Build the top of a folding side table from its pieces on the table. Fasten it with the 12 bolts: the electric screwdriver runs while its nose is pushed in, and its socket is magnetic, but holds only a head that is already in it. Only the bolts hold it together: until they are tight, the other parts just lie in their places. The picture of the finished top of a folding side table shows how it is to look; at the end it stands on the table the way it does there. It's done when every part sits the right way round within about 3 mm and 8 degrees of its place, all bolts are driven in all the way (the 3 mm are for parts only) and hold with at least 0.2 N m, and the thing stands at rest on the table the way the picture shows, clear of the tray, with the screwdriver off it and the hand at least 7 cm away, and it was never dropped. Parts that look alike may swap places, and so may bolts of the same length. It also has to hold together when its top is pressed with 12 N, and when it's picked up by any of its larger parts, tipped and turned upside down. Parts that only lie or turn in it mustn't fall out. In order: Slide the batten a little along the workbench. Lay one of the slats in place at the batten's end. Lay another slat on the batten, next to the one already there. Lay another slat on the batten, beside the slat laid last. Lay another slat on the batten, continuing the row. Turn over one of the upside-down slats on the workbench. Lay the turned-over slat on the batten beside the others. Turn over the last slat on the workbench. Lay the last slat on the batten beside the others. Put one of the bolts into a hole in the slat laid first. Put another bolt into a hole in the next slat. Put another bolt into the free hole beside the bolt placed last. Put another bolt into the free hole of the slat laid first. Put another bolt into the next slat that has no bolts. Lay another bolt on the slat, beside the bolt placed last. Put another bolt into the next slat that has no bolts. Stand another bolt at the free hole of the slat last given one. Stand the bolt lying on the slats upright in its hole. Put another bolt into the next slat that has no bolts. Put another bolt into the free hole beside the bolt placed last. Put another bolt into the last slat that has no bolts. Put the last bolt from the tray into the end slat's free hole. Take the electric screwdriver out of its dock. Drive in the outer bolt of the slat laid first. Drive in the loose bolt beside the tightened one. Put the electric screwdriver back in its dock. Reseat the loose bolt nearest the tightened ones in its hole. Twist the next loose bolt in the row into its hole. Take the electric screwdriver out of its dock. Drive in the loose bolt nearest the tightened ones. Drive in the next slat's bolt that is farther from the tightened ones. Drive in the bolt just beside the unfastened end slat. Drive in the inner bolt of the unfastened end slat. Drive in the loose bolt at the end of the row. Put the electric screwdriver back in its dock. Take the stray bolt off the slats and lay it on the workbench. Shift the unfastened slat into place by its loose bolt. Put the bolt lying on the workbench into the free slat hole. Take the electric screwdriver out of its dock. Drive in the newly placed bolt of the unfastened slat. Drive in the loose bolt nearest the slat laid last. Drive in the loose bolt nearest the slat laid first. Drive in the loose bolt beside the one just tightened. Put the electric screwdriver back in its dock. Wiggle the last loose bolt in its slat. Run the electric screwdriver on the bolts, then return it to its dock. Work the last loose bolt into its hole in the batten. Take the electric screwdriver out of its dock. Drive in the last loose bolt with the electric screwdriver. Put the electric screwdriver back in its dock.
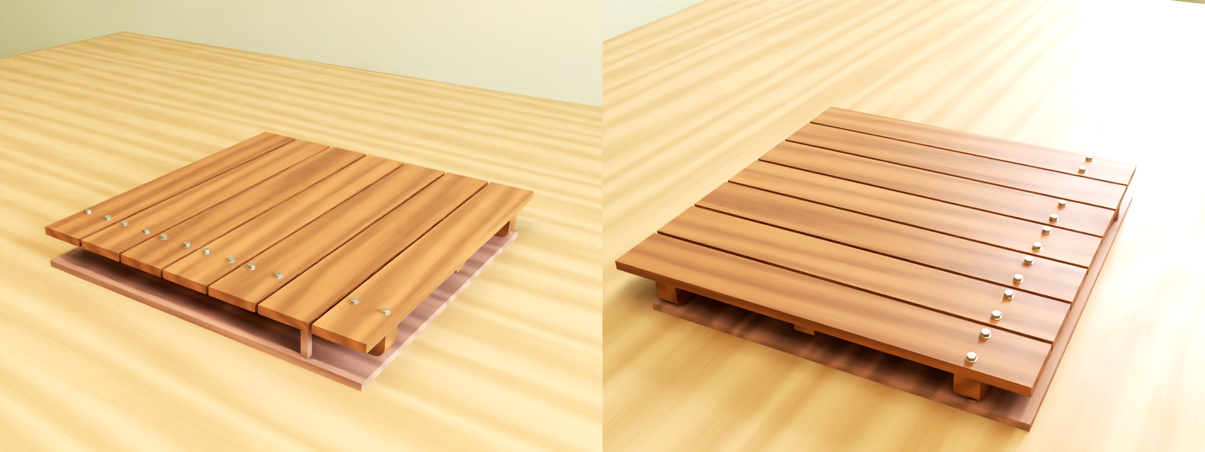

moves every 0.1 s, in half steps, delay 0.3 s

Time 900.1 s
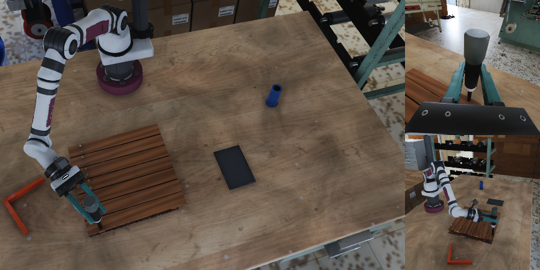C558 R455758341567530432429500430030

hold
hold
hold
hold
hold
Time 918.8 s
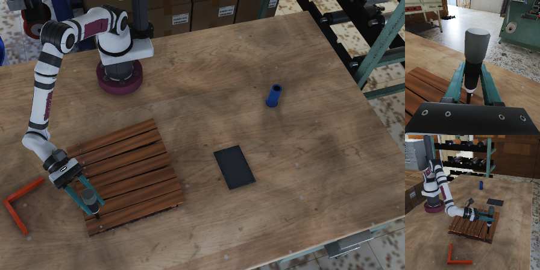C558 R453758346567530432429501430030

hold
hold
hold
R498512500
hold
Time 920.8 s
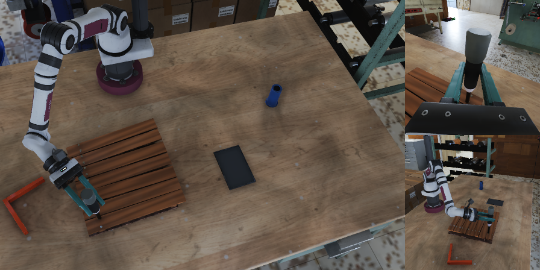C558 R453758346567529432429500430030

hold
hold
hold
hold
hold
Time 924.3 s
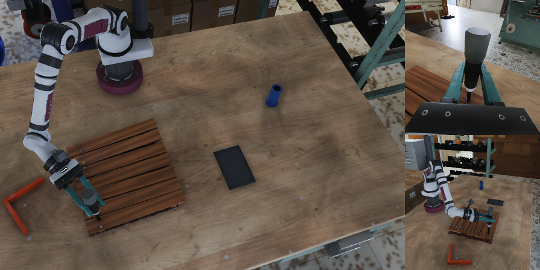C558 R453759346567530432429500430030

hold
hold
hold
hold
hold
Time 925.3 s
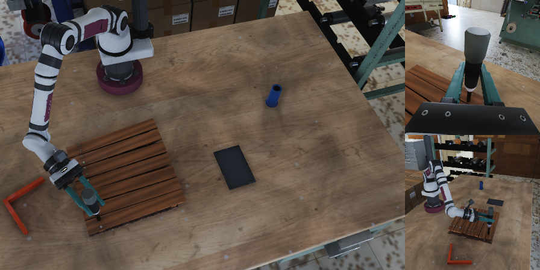C558 R453759347567530432429501430029

hold
hold
hold
hold
hold
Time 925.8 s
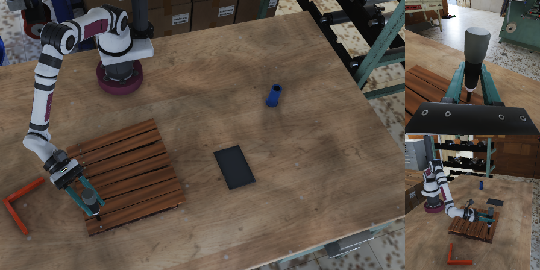C558 R453759347567530432429501430029

hold
hold
hold
hold
hold
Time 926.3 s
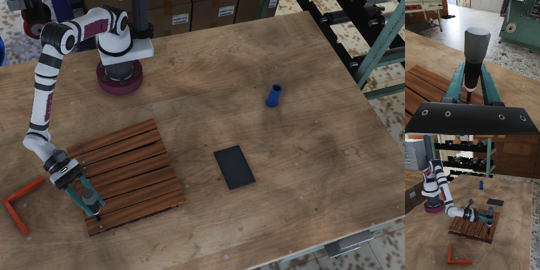C558 R453759347567530432429501430029

hold
R498502500
R498498500
R500490500
R500484500
R498476500
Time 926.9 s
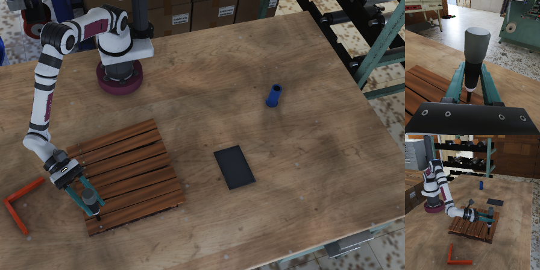C558 R453759347567530432429501430029

R498476502
R500480502
R500490502
R500494502498500500500
hold
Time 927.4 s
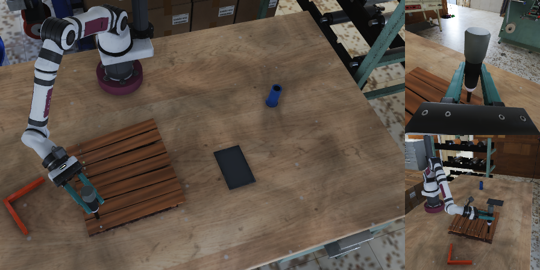C558 R453754347567531432429500430029

hold
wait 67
R500500500
R498504502
R498510502500500498500
R498514502498500498500
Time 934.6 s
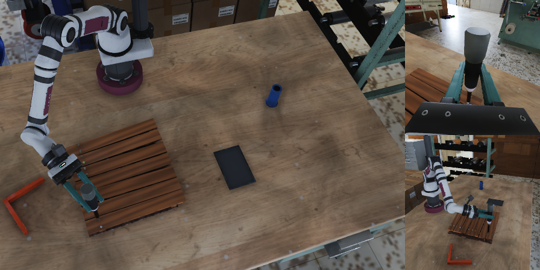C558 R453754347567530432429499430029

R498514502
R500512502
R500510500
R500506500
R500504500
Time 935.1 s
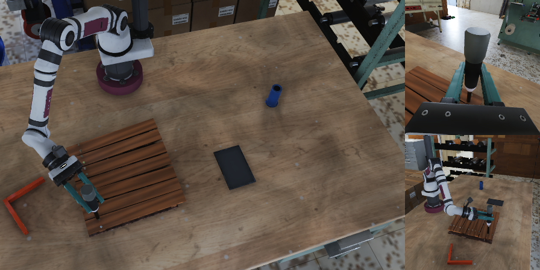C558 R453757348567529431429499430029

R500504500
R500504500
hold
hold
hold
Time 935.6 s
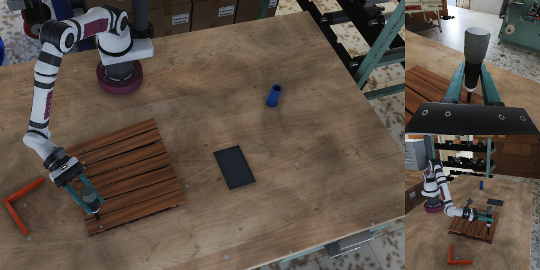C558 R453758348567529431429499430029

R500504500
hold
R500504500500500500500
hold
hold
hold
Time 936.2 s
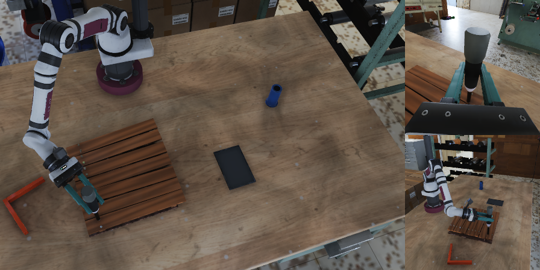C558 R453759348567529431429499430029

hold
hold
hold
R500506500
hold
hold
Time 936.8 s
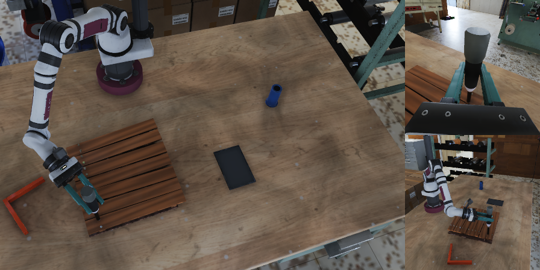C558 R453759348567529431429499430029

hold
hold
hold
hold
R502506500
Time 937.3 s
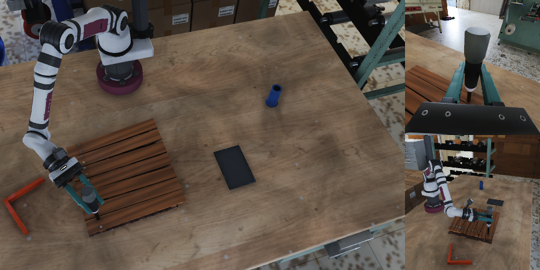C558 R453759348567528431429499430029

hold
hold
hold
hold
hold
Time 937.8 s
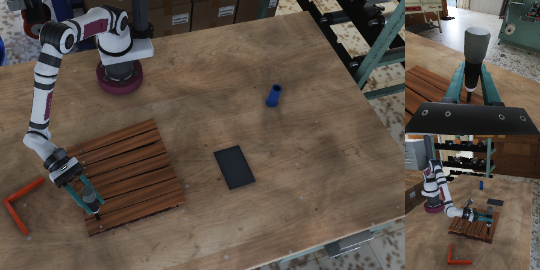C558 R453759347567528431429500430029

hold
hold
R500504500
hold
hold
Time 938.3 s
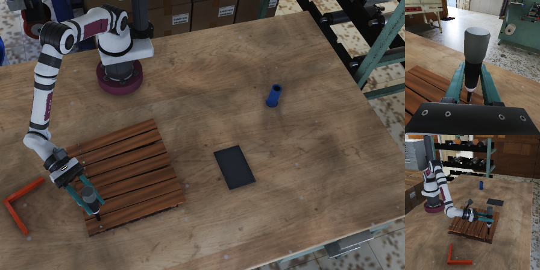C558 R453759347567528431429500430029

R500506500
hold
hold
hold
hold
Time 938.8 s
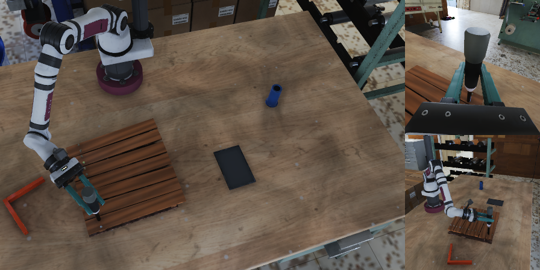C558 R453759347567529432429500430029

hold
hold
R500506500
hold
hold
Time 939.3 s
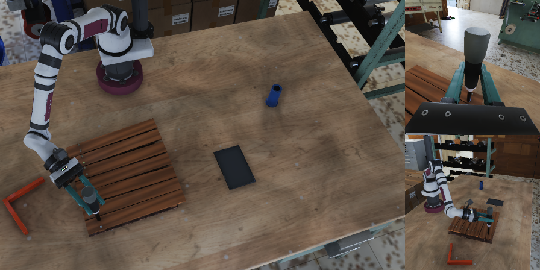C558 R453759347567529432429500430029

hold
hold
hold
hold
hold
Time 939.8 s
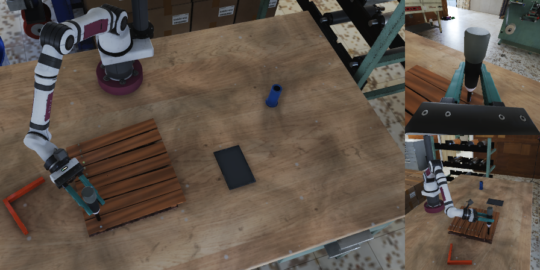C558 R453760347567529432429500430029

hold
hold
hold
hold
hold
hold
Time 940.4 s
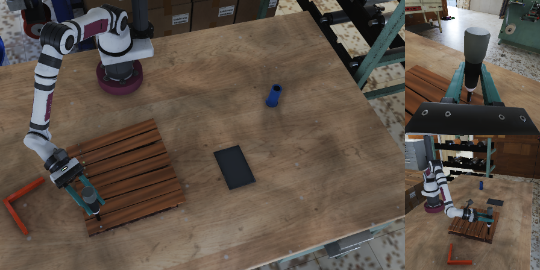C558 R453760347567529432429500430029

hold
hold
hold
hold
hold
hold
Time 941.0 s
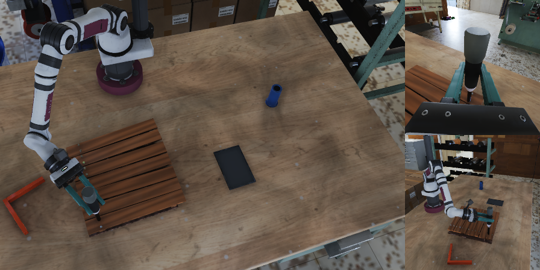C558 R453760347567529432429500430029

hold
hold
hold
hold
hold
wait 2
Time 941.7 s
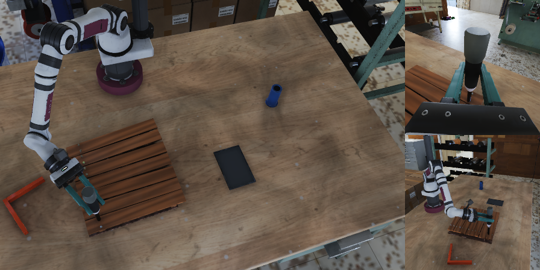C558 R453760347567529432429500430029

hold
hold
hold
hold
hold
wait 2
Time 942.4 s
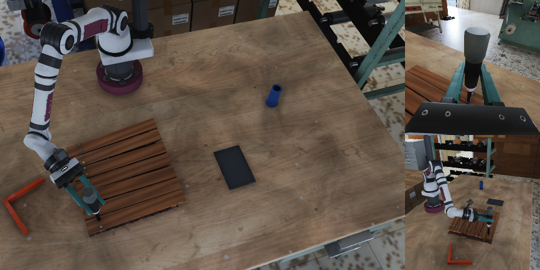C558 R453760347567529432429500430029

hold
hold
hold
hold
hold
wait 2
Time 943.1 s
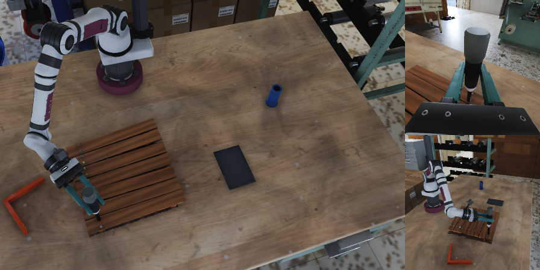C558 R453760347567529432429500430029

hold
hold
hold
hold
hold
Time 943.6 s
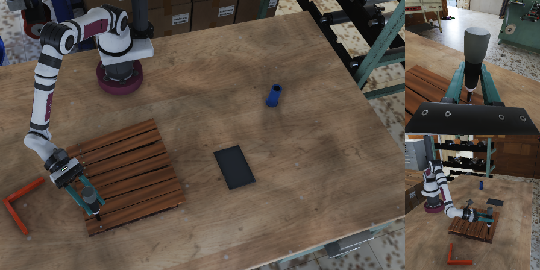C558 R453760347567529432429500430029

hold
hold
hold
hold
hold
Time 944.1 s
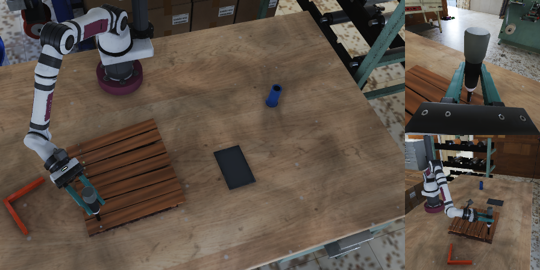C558 R453760347567529432429500430029

hold
hold
hold
hold
hold
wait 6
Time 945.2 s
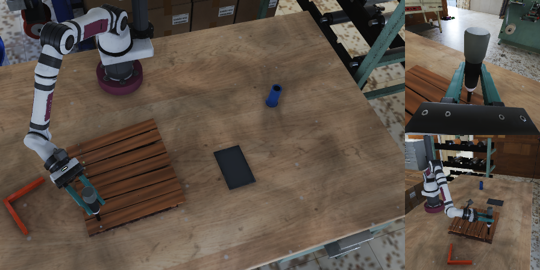C558 R453760347567529432429500430029

hold
hold
hold
hold
hold
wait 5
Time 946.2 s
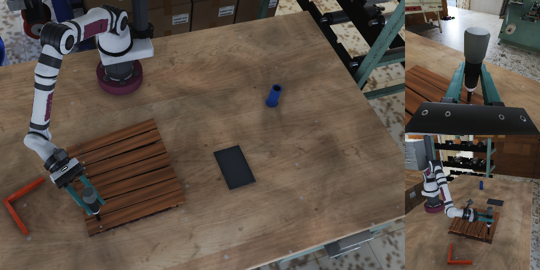C558 R453760347567529432429500430029

hold
hold
hold
hold
hold
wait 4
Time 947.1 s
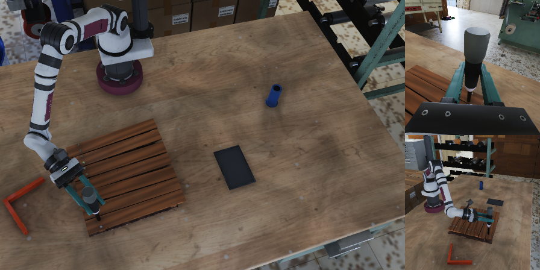C558 R453760347567529432429500430029

hold
hold
hold
hold
hold
hold
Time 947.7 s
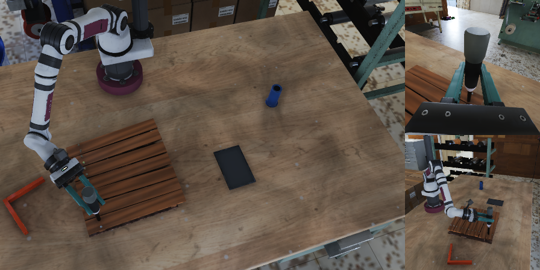C558 R453760347567529432429500430029

hold
hold
hold
hold
hold
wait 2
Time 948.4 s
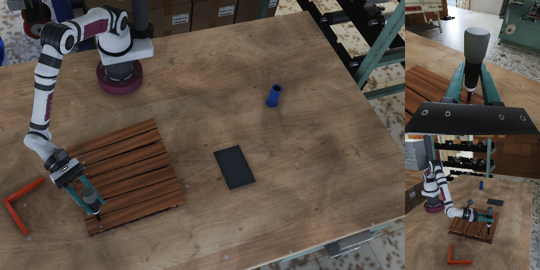C558 R453760347567529432429500430029

hold
hold
hold
hold
hold
hold
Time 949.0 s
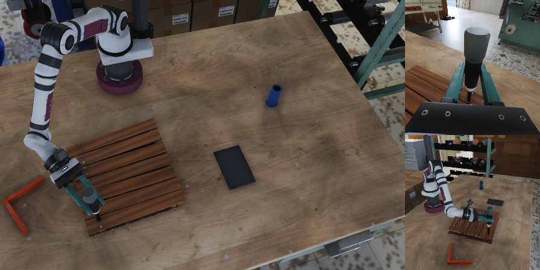C558 R453760347567529432429500430029

hold
hold
hold
hold
hold
hold
